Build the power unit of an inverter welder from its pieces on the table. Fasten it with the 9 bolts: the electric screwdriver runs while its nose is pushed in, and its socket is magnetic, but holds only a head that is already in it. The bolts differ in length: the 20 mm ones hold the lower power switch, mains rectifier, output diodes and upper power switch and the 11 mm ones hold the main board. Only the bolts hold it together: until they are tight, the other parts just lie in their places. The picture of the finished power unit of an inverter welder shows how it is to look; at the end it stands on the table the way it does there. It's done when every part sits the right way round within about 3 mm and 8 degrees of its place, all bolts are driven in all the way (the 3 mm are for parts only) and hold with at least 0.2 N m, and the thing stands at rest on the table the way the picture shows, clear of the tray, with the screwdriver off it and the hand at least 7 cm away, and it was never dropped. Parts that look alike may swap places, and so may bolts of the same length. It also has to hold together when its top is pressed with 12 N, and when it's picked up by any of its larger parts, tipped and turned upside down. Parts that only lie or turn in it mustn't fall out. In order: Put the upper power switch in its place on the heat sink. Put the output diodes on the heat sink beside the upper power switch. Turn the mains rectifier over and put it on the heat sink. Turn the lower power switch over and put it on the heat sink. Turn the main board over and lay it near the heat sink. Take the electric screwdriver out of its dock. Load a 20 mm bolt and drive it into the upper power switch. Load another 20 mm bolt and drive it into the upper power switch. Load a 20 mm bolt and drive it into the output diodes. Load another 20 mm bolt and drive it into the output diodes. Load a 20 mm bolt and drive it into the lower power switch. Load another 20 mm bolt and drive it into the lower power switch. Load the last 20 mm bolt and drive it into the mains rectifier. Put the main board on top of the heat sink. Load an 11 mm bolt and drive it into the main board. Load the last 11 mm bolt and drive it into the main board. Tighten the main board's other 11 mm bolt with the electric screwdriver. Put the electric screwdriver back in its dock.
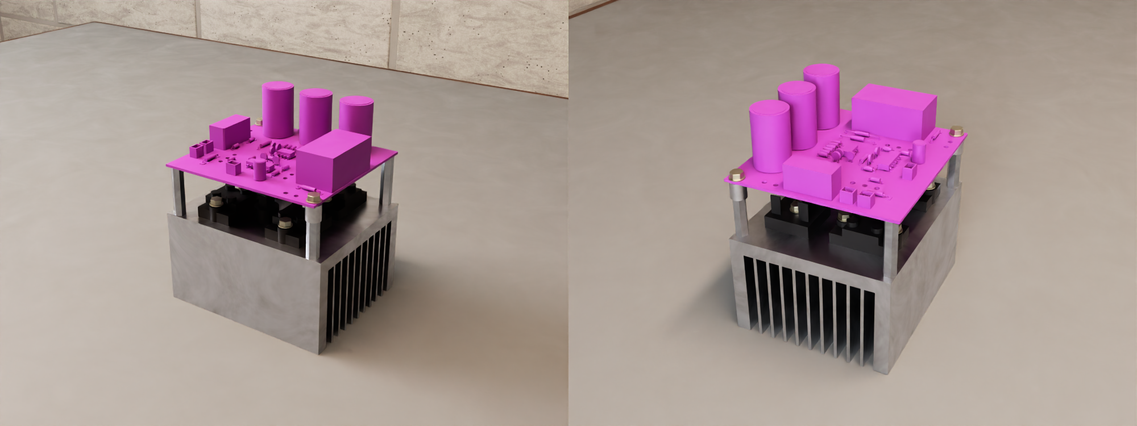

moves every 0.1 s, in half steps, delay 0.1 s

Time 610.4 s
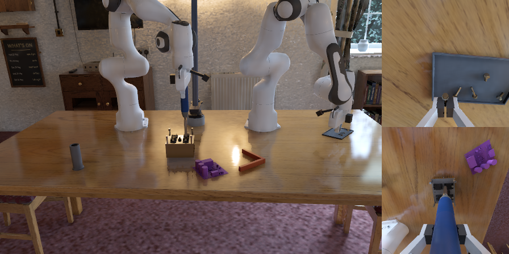C520 R489583573500600501488501401032e422484660 L670641604500600500567500574003e611496608

R500498500
R500502500
hold
hold
hold
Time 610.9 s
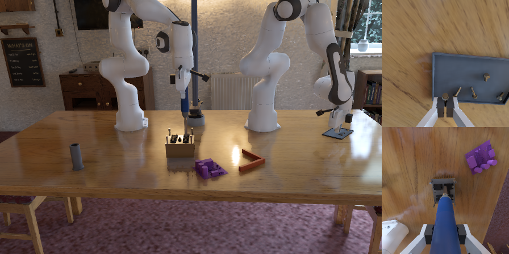C520 R489583573500600501488501401032e422484660 L670641604500600500567500574003e611496608

R500500500
hold
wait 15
R500502500 L495498494
R500504500 L486494483504500504500
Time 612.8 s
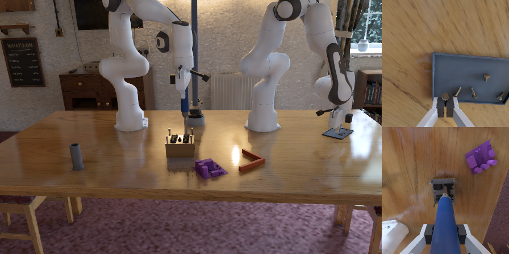C520 R489583573500600501488501401032e422484660 L669641603500600500567500574003e610496608

R500508500 L473488467509500507500
R500510500 L454482444513502511500
R500510500 L441478428516502515500
R500510500 L434476418516502517500
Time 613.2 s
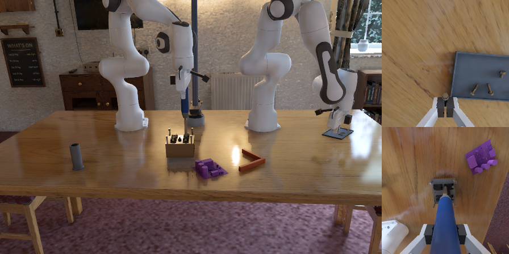C520 R489584572500600501488501401032e422485659 L661638593492599509567499574003e601494607

R500510500 L431478416516502517500
R500510500 L429480415518504516500
L427482415518504518500e462510480
L427482415518502518500
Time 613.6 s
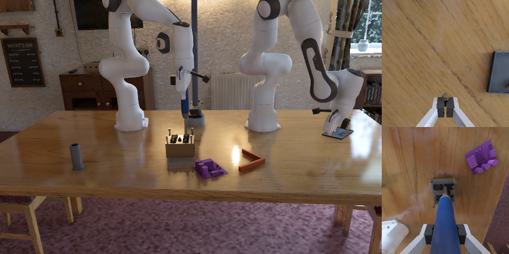C520 R489584572500600501488501401032e423485659 L646633575481596521569497573003e592494606

L427482415518500520500
L425480415516500521500
L422480421516502521500
R500510502 L415480430518502520500
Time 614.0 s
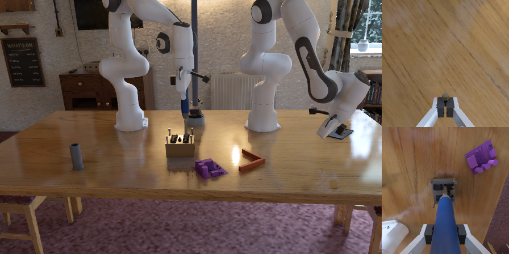C520 R489584572500600501488501401032e423485659 L630629557470589534570497572003e587498600

L408480441520502522500
L401478450520500524500
R498510500 L396478462520500524500
L391478477520500524500
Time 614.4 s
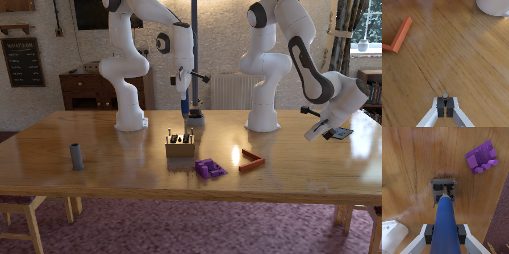C520 R489585573500600501488501401032e423485659 L609625547458578547571496570003e583502595

L387478491520500524500e481510490
L388478505518500524500
R500510500 L389480517518500524500
L392478527518500522500
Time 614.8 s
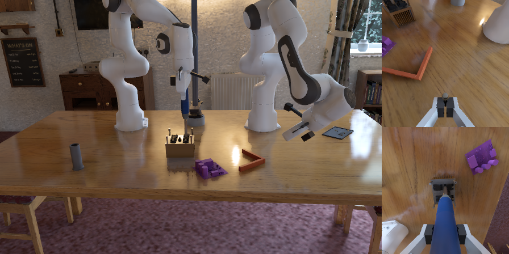C520 R489585572500600501488501401032e423485659 L586620548447563558572497569003e579503595

L391478535518500520500
L393478537516500521500
R500510502 L395480539516500521500
L393482539516500521500e479498508
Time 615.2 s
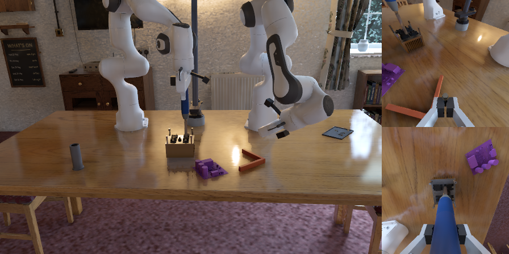C520 R489585572500600501488501401032e423485659 L564615556441547565573497568003e576501598

L393484539516498521500
R498510500 L396490541518498520500
L397496538518498520500
R500512500 L397504536516498521500
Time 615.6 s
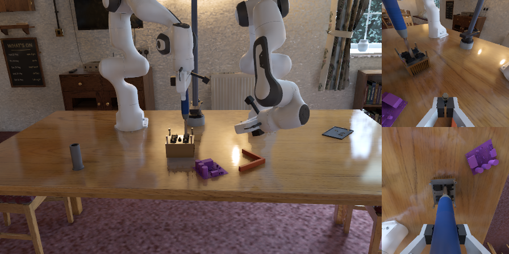C520 R489585572500600501488501401032e423485659 L542613564436530571574498568003e571502598

L405510532514498519500
L420514528514498515500
L438514522509498513500e473522487
L459512514507496509500
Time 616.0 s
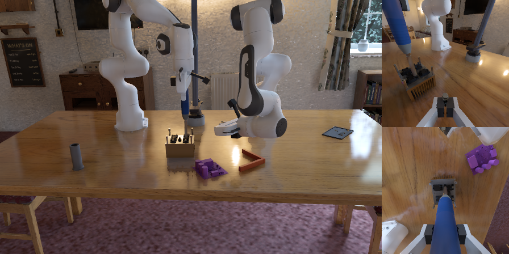C520 R489585572500600501488501401032e423485658 L523615571433515573574500567003e565506595

L475508507
L490504499500498502500
hold
hold
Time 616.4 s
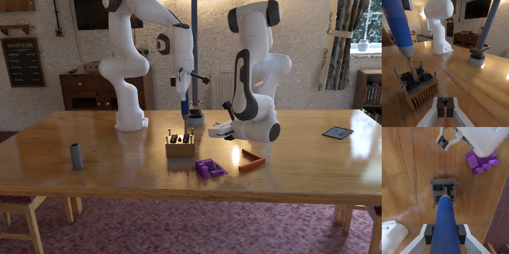C520 R489586572500600501488501401032e423485658 L521616571433514573573500568003e564508595

L500500500
hold
hold
hold
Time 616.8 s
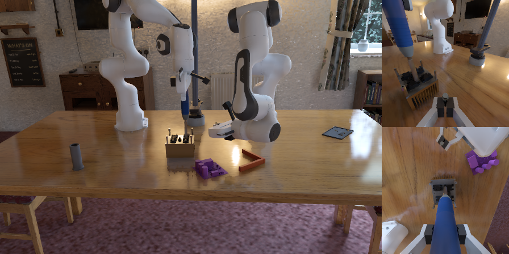C520 R489586572500600501488501401032e423485658 L521616571432514572573500568003e564508595

hold
hold
hold
hold
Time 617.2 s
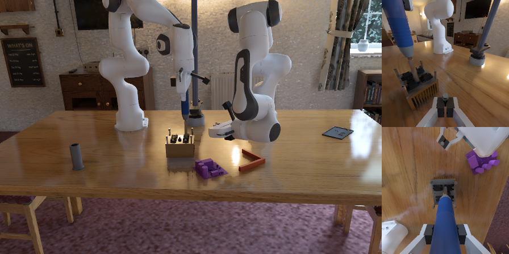C520 R489586573500600501488501401032e423485658 L521616571432514572573500568003e564508595

R498508500
hold
hold
R500508500
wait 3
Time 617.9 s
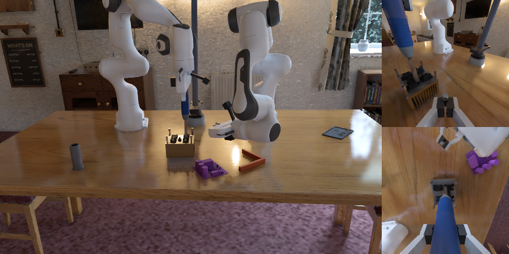C520 R489586573500600501488501401032e423485658 L521616571432514572573500568003e564508595

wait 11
R498498500
R498486500
R497474494
R499468486
R497474472
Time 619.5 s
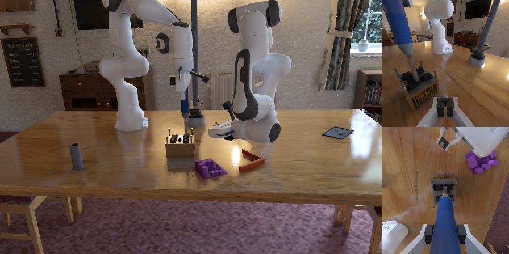C520 R488581571500600501488501401032e422484660 L521616571432514572573500568003e564508595

R496490460
R495506468
R498512484
R502508496
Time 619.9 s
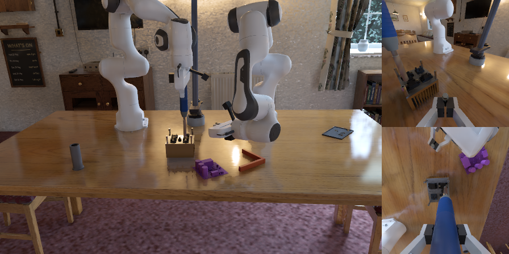C520 R488581566500600501488501401032e423485655 L521616571432514572573500568003e564507595

R500502498
hold
hold
hold
hold
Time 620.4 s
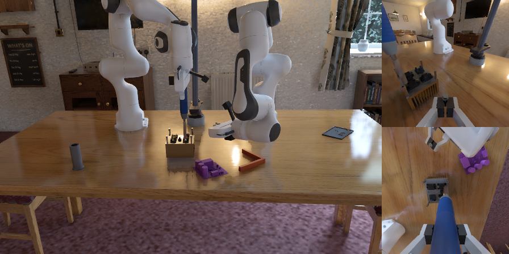C520 R488582565500600501488501401032e423485654 L521616571432514572573500568003e564508595

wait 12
R502502498
R504508498
R504510498
R502508500
R500508500
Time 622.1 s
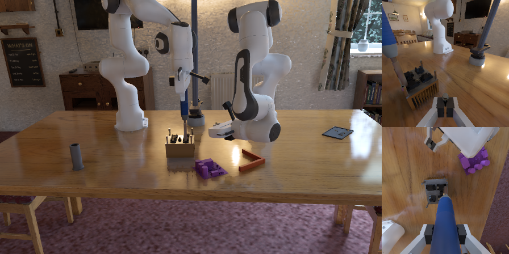C520 R488584565500600501488501401032e423486653 L521616571432514572573500568003e564508595

R498510502
R498512502
R498514500
hold
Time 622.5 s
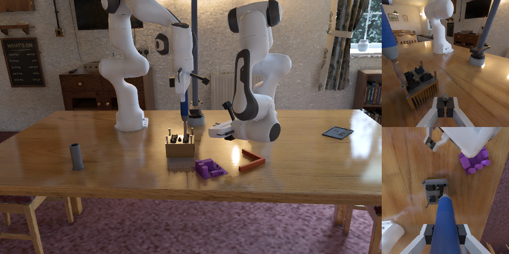C520 R488585565500600501488501401032e423486652 L521616571432514572573500568003e564508595

R500508500
hold
hold
hold
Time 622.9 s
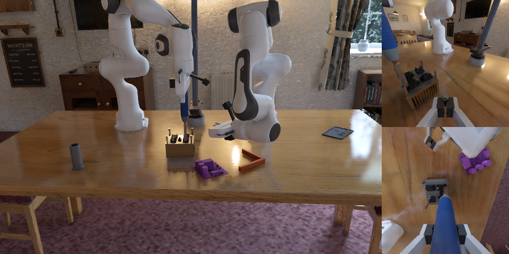C520 R488585565500600501488501401032e423486652 L521616571432514572573500568003e564508595

hold
hold
hold
hold
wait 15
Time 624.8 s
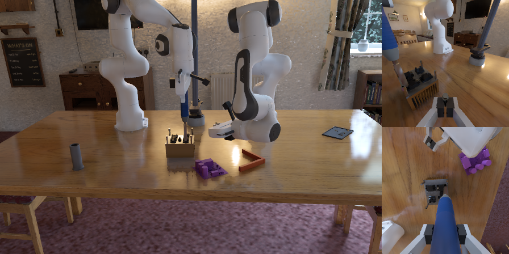C520 R488585565500600501488501401032e423486652 L521616571432514572573500568003e564508595

hold
hold
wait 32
R500496500
R500484500
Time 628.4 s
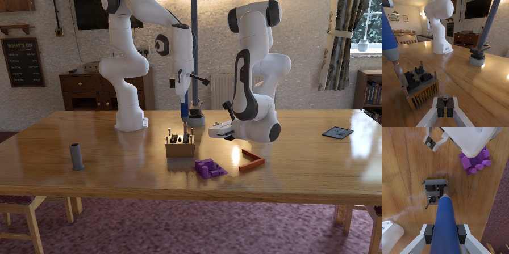C520 R488585565500600502488501401032e423486652 L521616571432514572573500568003e564508595

R500470502
R504452502
R520438502
R541436506
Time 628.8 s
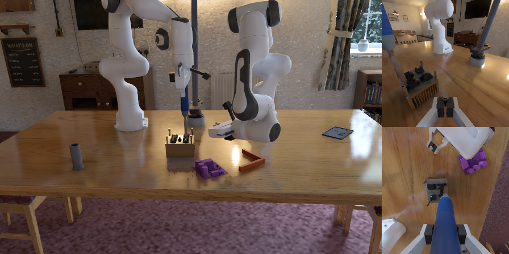C520 R490577565500600501488501401032e423485656 L521616571432514572573500568003e564508595

R569446511
R590464515
R596474517
R590476515
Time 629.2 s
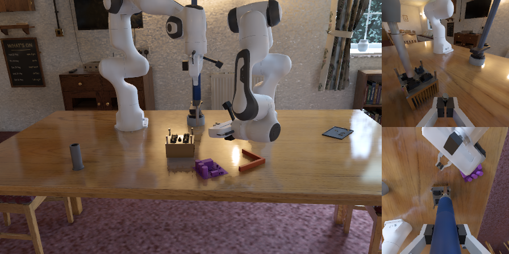C520 R507568568500600501487501401032e426487651 L521616571432514572573500568003e564507595

R576478513
R559484510
R541488506
R526494503
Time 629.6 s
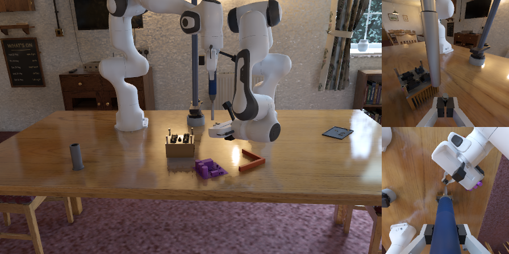C520 R520564570500600501488501401032e430489645 L521616571432514572573500568003e564507595

R512496501
R504498502
hold
hold
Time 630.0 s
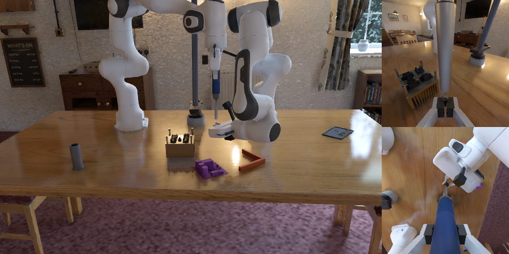C520 R522564570500600501488501401032e430489645 L521616571432514572573500568003e564508595

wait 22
R500504500
R500512498
R500518498
R502514498
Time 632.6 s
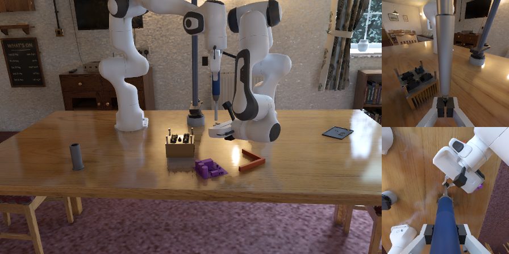C520 R521567570500600501488501401032e430490644 L521616571432514572573500568003e564508595

R502510500
R500510500
R500510500
R500514500
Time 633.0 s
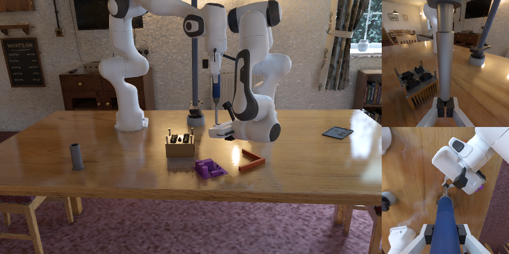C520 R522568570500600501488501401032e431490643 L521617571432514572573500568003e564508594

hold
hold
R500508500
hold
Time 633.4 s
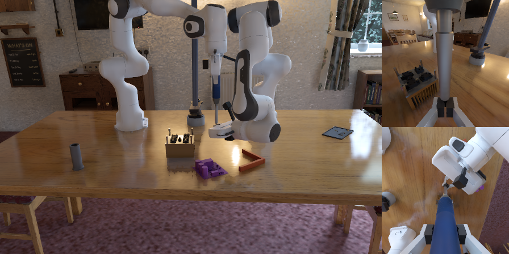C520 R522569570500600501488501401032e431490643 L521617571432514572573500568003e564508594

R498504500
R498498502
R498498500
hold
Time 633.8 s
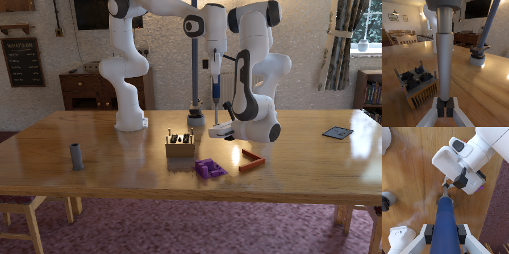C520 R522569570500600501488501401032e431490643 L521616571432514572573500568003e564508595

hold
hold
hold
hold
hold
hold
hold
hold
hold
hold
hold
R500498500
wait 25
L500500500500500500515
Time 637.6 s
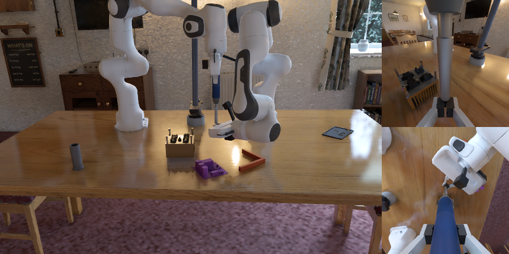C520 R522569570500600501488501401032e430490643 L521616571432514572573500568003e564508595

L500500500500500500510
hold
hold
hold
hold
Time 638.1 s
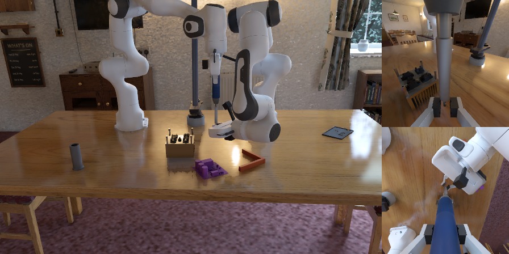C520 R522569570500600501488501401032e430490643 L521616571432514572573500568013e564508595

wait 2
L505498493
L517496484
R494496503 L539498472492500503500
R483488508 L567504465479504508500
R462486518 L589508463467506511496
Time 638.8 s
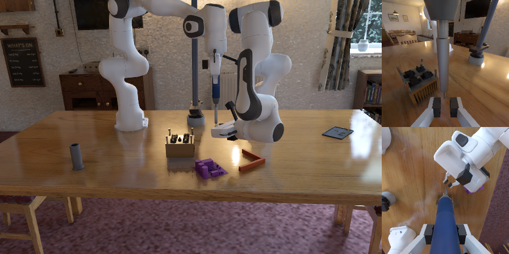C520 R521568571500600501488501401032e430489645 L527616567432516572573504568013e567508593

R435490529 L597510464461508512500
R413496535 L601510466457510512500
R403496538 L603510466457512512500e526494499
R403502540 L605510465457514512500
